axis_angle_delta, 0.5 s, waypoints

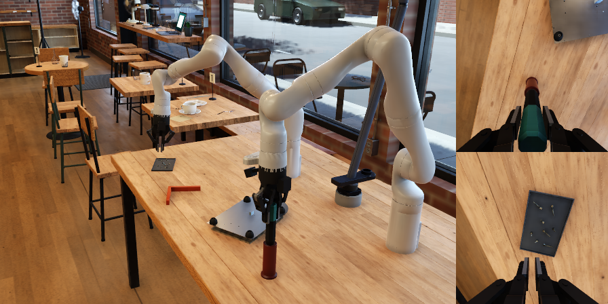R 541 -652 866, 14 10 -99, -96 26 -11, 9. L 523 272 965, -1 0 -100, -95 -30 1, 34. Camera 1146 1254 1576, -42 -84 -35, -90 44 0

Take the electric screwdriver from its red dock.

right position: 0.4 0.5 -1.5; rotation: 0.24 -0.01 -0.97 26.1; gripper: 1.0
left position: 0.0 0.0 0.0; gripper: 1.7
